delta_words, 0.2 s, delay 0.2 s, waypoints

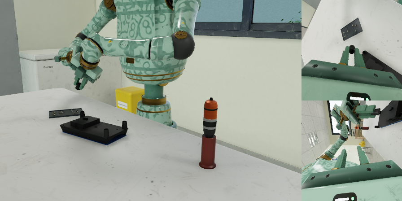R -268 156 1274, 66 0 -75, -20 96 -17, 34. L -277 228 1116, -42 74 52, 80 57 -16, 17. Base. Camera 395, 0 25 97, 100 0 0

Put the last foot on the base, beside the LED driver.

R right 0 tipaway 0 L left 26 down 32 near 48 tipnear 26 cw 30 tipright 1 close 17 B500500500
